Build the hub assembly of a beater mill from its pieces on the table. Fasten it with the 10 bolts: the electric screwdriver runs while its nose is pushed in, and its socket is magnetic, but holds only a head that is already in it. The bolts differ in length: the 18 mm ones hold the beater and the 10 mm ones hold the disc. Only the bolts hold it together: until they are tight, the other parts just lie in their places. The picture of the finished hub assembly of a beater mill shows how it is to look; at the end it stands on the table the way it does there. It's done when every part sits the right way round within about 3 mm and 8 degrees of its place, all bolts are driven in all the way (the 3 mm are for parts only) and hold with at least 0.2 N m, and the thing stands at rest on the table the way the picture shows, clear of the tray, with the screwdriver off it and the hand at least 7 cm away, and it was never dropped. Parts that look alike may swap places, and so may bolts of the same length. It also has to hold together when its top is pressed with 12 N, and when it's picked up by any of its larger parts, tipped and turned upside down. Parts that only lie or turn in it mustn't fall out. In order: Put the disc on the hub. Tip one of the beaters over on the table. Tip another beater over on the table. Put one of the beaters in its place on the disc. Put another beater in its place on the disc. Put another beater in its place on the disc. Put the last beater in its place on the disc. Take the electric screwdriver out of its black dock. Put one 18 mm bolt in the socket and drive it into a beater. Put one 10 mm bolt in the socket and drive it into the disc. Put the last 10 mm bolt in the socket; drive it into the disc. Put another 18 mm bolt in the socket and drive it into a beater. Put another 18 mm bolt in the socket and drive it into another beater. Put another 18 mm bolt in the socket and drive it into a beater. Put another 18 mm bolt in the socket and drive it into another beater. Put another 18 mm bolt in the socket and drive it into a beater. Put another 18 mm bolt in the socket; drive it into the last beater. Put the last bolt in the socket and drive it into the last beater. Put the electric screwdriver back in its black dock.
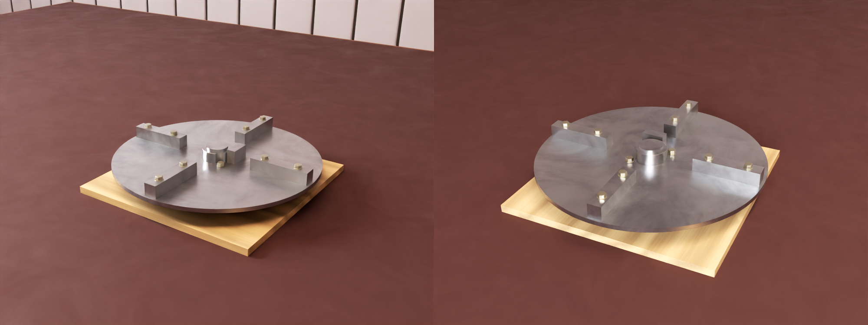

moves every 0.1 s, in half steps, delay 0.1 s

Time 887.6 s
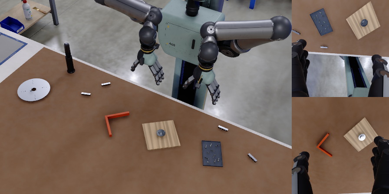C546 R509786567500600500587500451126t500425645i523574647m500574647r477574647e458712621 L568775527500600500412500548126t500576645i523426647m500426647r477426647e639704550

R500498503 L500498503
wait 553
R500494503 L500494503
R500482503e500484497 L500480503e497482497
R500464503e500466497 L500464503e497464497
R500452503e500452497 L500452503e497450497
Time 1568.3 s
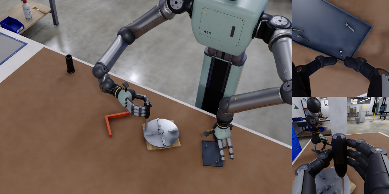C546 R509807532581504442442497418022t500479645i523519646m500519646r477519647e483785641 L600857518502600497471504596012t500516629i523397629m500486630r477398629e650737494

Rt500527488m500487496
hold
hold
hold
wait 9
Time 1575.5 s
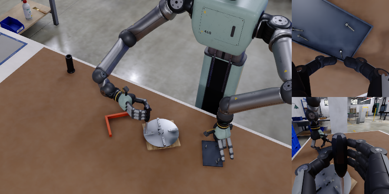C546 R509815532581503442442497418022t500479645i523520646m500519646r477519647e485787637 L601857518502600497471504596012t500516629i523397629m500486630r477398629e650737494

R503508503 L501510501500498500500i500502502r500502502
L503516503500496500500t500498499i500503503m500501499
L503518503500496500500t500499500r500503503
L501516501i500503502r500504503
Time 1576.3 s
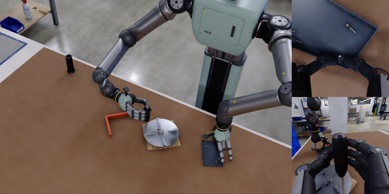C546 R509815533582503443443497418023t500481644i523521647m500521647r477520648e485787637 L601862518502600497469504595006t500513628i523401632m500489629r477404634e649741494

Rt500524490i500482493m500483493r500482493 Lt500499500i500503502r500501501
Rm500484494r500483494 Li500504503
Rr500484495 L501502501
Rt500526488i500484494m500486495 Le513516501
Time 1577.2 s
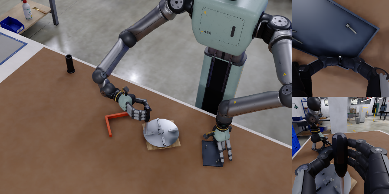C546 R509815532582503442442496418022t500479645i523520646m500520646r477519647e485787637 L601862518502600496468504595002t500511628i523402634m500492629r477409637e650742494

Lr500504503
Lt500498500i500505504m500502500r500504503
Lr500504502
hold
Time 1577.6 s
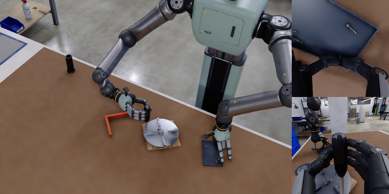C546 R509815532581503442442496418022t500479645i523520646m500520646r477519647e485787637 L601862518502600496468505595000t500509628i523403634m500493629r477412640e650742494

Rr500485494 L500500503t500498499m500502499r500502501
Lr500503502
Lt500498499
L501500501500500500500
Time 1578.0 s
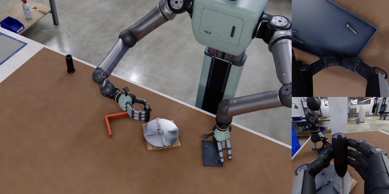C546 R509815532581503442442496418022t500479645i523520646m500519646r477519647e485787637 L601862518502600496468505595000t500509628i523404635m500494629r477413640e650742494

hold
L501500501r500502501
hold
hold
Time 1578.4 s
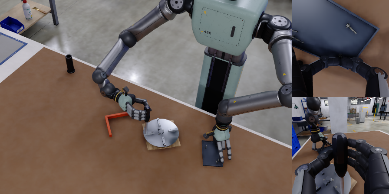C546 R509815532582503442442496418022t500479645i523520646m500519646r477519647e485787637 L601862518502600495468506595000t500508628i523405635m500494629r477414641e650742494

hold
Lm500502500
Lt500499500i500501501m500501500r500496498
Lt500502500m500498501r500491494
Lt500504501i500494495m500496501r500487491
Li500494495r500488491
Li500494495r500490492
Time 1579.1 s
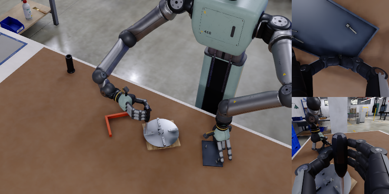C546 R509815532582503442442496418022t500479645i523520646m500519646r477519647e485787637 L601862518502600495468505595000t500510628i523403635m500492629r477407637e650742494

Lt500498500i500496496m500501501
Lt500495500i500498498m500504501
L500500500
Lt500495500m500505500
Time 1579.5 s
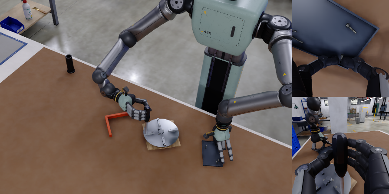C546 R509815532582503442442496418022t500479645i523520646m500519646r477519647e485787637 L601862518502600496468505595002t500510629i523399631m500491631r477398630e650742494

Lt500499499i500499499m500503498r500501501
L501502501t500498498i500502501m500505496r500506505
Li500504503
Lt500497498i500505504m500505497r500506505
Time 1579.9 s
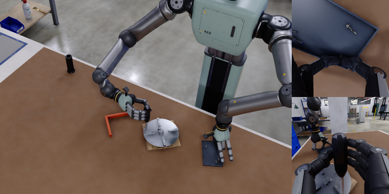C546 R509815532582503442442496418022t500479645i523520646m500519646r477519647e485787637 L600863518502600496468505595000t500508629i523402633m500494630r477400632e650743494

Li500504503m500505498r500506505
Li500504503r500506505
Lr500506504
Rt500526489 Lr500502501e521526504
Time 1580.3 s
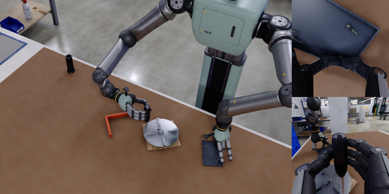C546 R509815532582503442442496418022t500479645i523520646m500519646r477519647e485787637 L601862518502600495468506595000t500508629i523404635m500494630r477406636e650742494

Lm500504498
Lr500502501
L501500501i500503502r500505503
L501498501
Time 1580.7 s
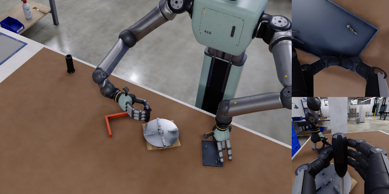C546 R509815532582503442442496418023t500479645i523520646m500519646r477519647e485787637 L600862518502600494468506595000t500508629i523405636m500494631r477409638e652745495

L501492501r500504502
L503486503r500503502
L503482503
L500482503
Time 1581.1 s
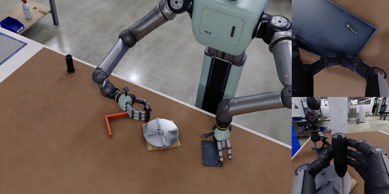C546 R509815532582503442442496418023t500479645i523520646m500519646r477519647e485787637 L601860518502600495468505595000t500508629i523411640m500494631r477414641e653744495

L499486501
L500490500
hold
hold
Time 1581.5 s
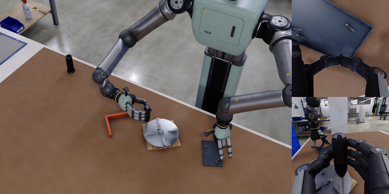C546 R509815532582503442442496418023t500479645i523520646m500519646r477519647e485787637 L600858518502600495468505595000t500508629i523412641m500494631r477415642e653743494

hold
hold
hold
hold
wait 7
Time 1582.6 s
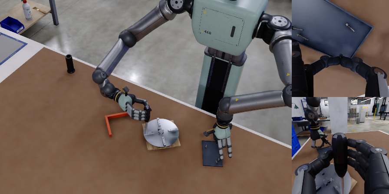C546 R509815532582503442442496418023t500479645i523520646m500519646r477519647e485787637 L600858518502600496468505595000t500508629i523412641m500494631r477415642e653743494

Lm500504499
hold
hold
hold
Lm500503498
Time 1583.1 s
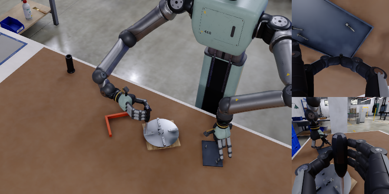C546 R509815532582503442442496418023t500479645i523520646m500519646r477519647e485787637 L600858518502600496468505595000t500508629i523412641m500494631r477415642e653743494

hold
hold
Lt500496497
hold
hold
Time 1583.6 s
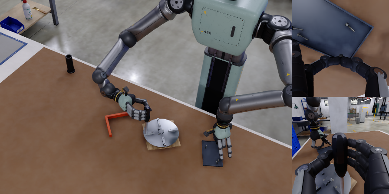C546 R509815532582503442442496418023t500479645i523520646m500519646r477519647e485787637 L600858518502600496468505595000t500508629i523412641m500494631r477415642e653743494

hold
hold
R503504503 L501494501
R503502503 L501486501m500503499
R502498504e493492507 L501472501
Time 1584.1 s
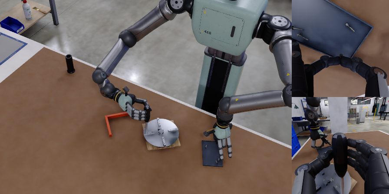C546 R509815532582503442442497418023t500479645i523520646m500519646r477519647e485787637 L600857518502600496468505595000t500508629i523412641m500494631r477415642e653742494

R502492504 L503460500
R503484503 L501452499500498500500
R507474501499500501500 L499450499500492500500
R518464504492500506500i500485495 L496456493500480500500
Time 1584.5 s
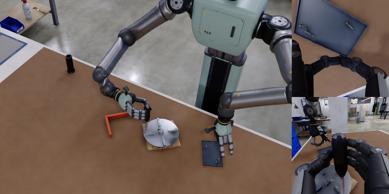C546 R509813532582504442442497418023t500479645i523520646m500519646r477519647e484786639 L600848518502600496467505594000t500508629i523412641m500494631r477415642e655736494

R536468509483500512500 L494464486500466500500
R554474516475500518500 L487472479500448500500
R567480520468498522500e518512542 L482478472500434500500
R575490522462498525500 L478484471501428501500
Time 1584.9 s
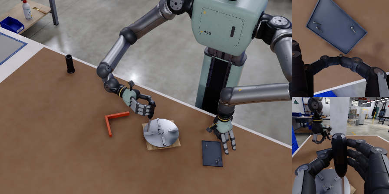C546 R516808534581504442443483419023t500479645i523520646m500519646r477519647e486788645 L598842515503600496445505584000t500508629i523412641m500494631r477415642e656734493

R580496521458498526500 L480488472501426501500
R581504519458498526500 L481488474500426500500
R581512517458498526500 L480486472500426500500e489498500
R577520515458498526500t500527488 L480486472499424501500
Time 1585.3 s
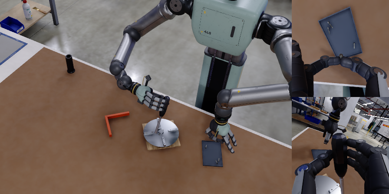C546 R532807538582502442451450429023t500479645i523519646m500519646r477518646e491791654 L594839508504600499410504543000t500508629i523412641m500494631r477415642e655734493

R570522514460498528500 L480486472499426501500
R568530510460498528500 L478486474499426501500
R565532504458498529500r500486495 L477484472499426501500e482486499
R564538500458498529500 L478486471499424501500e482480499
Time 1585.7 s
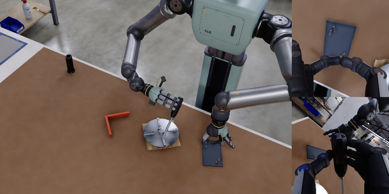C546 R547812541582501443465422448022t500479645i523519646m500519646r477518646e496793657 L589836502503600500401503488000t500508629i523412641m500494631r477415642e653734494

R561538497460498528500e515520484 L478484468499424501500
R559540493460498528500 L479482469500424503500
R554540490460498528500 L479482469499426501500e486490500
R551544488462498525500e512518470 L484488471500424500500e482492502
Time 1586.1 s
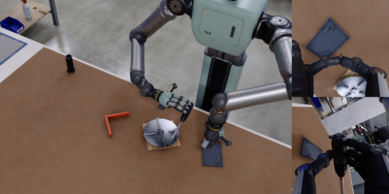C546 R560821540583500444483405475022t500479645i523519646m500519646r477518646e499797655 L584832495501600501423502436000t500508629i523412641m500494631r477415642e650731493

R538532484468498522500 L479484469499426501500e479480502
R527524487475498518500e509502470 L477484469499426501500
R520520491486500512500 L478490468500426500500e476500502
R510508496493500507500 L479486469499424499500e472490503
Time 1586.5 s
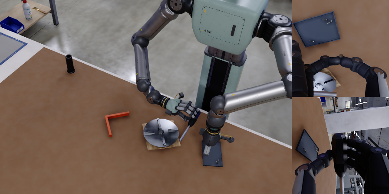C546 R569829537584499446499400499022t500479645i523519646m500519646r477518646e502800648 L579830488500600501469501405000t500508629i523412641m500494631r477415642e646729494

L477480469497426500500e472482503
L478484474497426500500e472492503
Re501496496 L475484471497424500500e466488506
L478488471500424500500
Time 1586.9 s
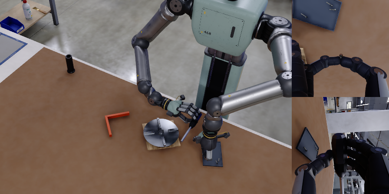C546 R570830537584500446502400502022t500479645i523519646m500519646r477518646e502800647 L574826480500600500531500405000t500508629i523412641m500494631r477415642e639725494

L480488472500426500500e466494506
Re498498496 L474486478497432500500
L467490488497440500500e456502511
Re497512500 L461500509500456500500
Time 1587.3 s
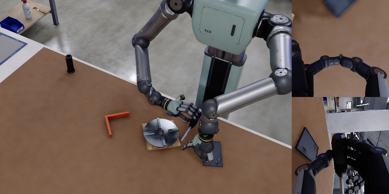C546 R570830536584500446502400502022t500479645i523519646m500519646r477518646e502800647 L569824474500600500571500430000t500508629i523412641m500494631r477415642e634725495

R500494500 L447498524499472501500e442492520
Re499512499 L443514545499486499500
L433506550e434500526
L449520556
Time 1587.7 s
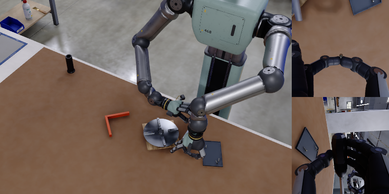C546 R570830536584500446502400502022t500479645i523519646m500519646r477518646e502800647 L558825478500600499586499449000t500508629i523412641m500494631r477415642e623725499

L459510549
L480518544501500501500
L489516534
L496512524
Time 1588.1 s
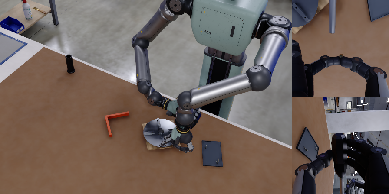C546 R570830537584500446501400502022t500479645i523520646m500519646r477518646e502801648 L548829489501600499586499449000t500508629i523412641m500494631r477415642e615728502

L496506516
L499502507
hold
L504498501
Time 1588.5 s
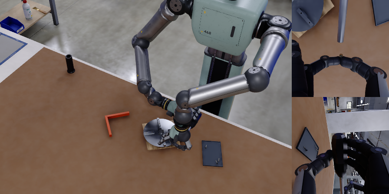C546 R570830536584500446502400502022t500479645i523520646m500519646r477518646e502801648 L547831493500600500586500449000t500508629i523412641m500494631r477415642e614730503

hold
hold
hold
hold
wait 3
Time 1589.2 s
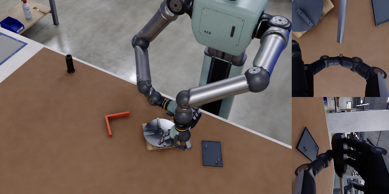C546 R570830536584500446502400502022t500479645i523519646m500519646r477518646e502801648 L547831493500600500586500449000t500508629i523412641m500494631r477415642e614730503

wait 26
Rr500487496
Lt500497498m500505497
L504498507
Rt500527487 L506498511
L507498518
Rr500486495 L510500524
L509500520
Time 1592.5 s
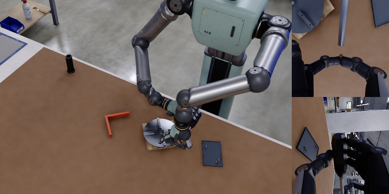C546 R570830536584500446502400502022t500479645i523520646m500519646r477518647e502801648 L548831495500600500586500449000t500508629i523412641m500494631r477415642e615730502

L507498513
L507498510
L507498510
L507498510
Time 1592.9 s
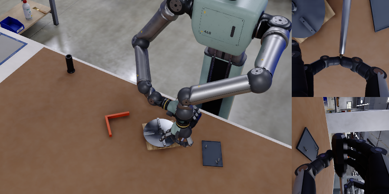C546 R570830536584500446501400502022t500479645i523520646m500519646r477518647e502801648 L549831498500600500586500449000t500508629i523412641m500494631r477415642e616730501

L507498510
L509498511
L509498511
L509500511
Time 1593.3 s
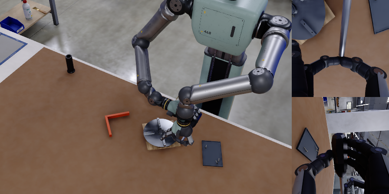C546 R570830537584500446501400502022t500479645i523520646m500519646r477518647e502801648 L550831499500600499586500449000t500508629i523412641m500494631r477415642e617730501

L507500510
hold
hold
L506500506
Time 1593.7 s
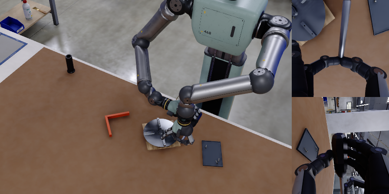C546 R571830537584500446501400502022t500479645i523520646m500519646r477518647e502801648 L550831500500600499586500449000t500508629i523412641m500494631r477415642e618730501

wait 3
L504498504
L503498503
Rm500487496 L501500501
hold
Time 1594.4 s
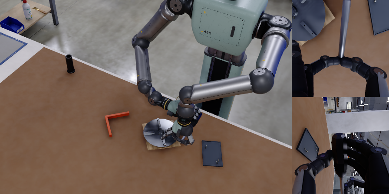C546 R570830537584500446501400502022t500479645i523520646m500519646r477518647e502801648 L550831500500600500586500449000t500508629i523412641m500494631r477415642e617730501

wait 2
L504498504
hold
Le514586500
hold
Lm500504497r500500499
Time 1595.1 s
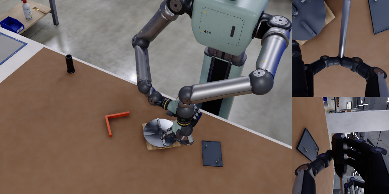C546 R570830537584500446501400502022t500479645i523520646m500519646r477518647e502801648 L549830500499600499586500449000t500508629i523412641m500494631r477415642e619736501

Lt500498499i500495496m500504498r500499499
Li500494496m500503498r500497498
Li500493495r500496498
Li500493495r500495497
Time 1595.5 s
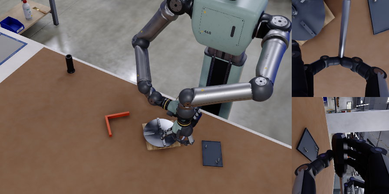C546 R570830537584500446501400502022t500479645i523520646m500519646r477518647e502801648 L550831500500600499586500449000t500508629i523412640m500494631r477415641e620740501

L503500500i500495496r500496497
L498500496i500495496r500496497
L496500490m500502499r500496498
L493498487r500497498
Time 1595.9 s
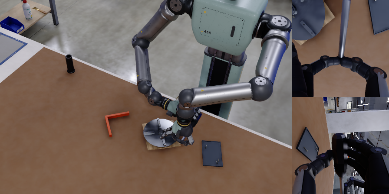C546 R570830536584500446502400502022t500479645i523520646m500519646r477518647e502801647 L550831499500600500586500449000t500508629i523407637m500494631r477409638e619740501

L491498483t500499499i500496497r500498499
L490498482i500496497r500499499
L493498485
L496498490
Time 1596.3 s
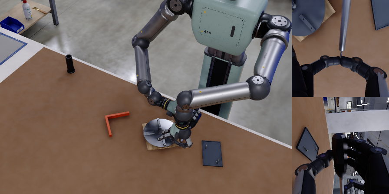C546 R570830536584500446501400502022t500479645i523520646m500519646r477518647e502801648 L547831495500600500586500449000t500508629i523404635m500495630r477406636e616740502

Li500499499r500499499
L503498500
hold
hold
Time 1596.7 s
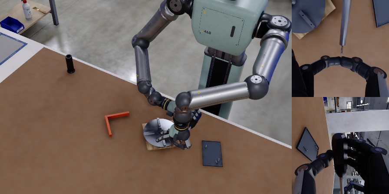C546 R570830536584500446501400502022t500479645i523520646m500519646r477518647e502801648 L547831494500600500586500449000t500508628i523403634m500495630r477406636e616740502

Lt500499500e499528504
hold
hold
hold
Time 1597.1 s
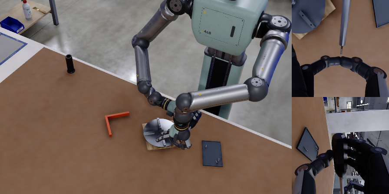C546 R570830536584500446502400502022t500479645i523520646m500519646r477518647e502801648 L547831494500600500586500449000t500508629i523405635m500495630r477405635e616743503

hold
hold
hold
hold
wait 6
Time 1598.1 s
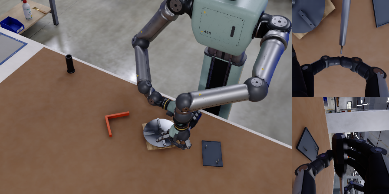C546 R570830536584500446502400502022t500479645i523520646m500519646r477518647e502801648 L547831494500600500586500449000t500508629i523405635m500495630r477405635e616743503

hold
hold
hold
hold
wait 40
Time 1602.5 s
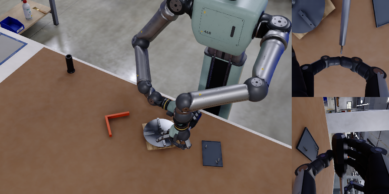C546 R570830536584500446502400502022t500479645i523520646m500519646r477518647e502801648 L547831494500600500586500449000t500508629i523404635m500495630r477405635e616743503

hold
hold
hold
hold
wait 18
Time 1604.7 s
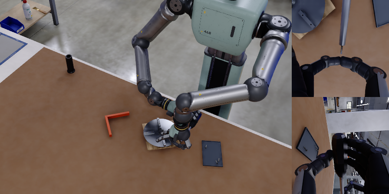C546 R570830536584500446502400502022t500479645i523520646m500519646r477518647e502801648 L547831494500600500586500449000t500508629i523404635m500495630r477405635e616743503

hold
hold
hold
hold
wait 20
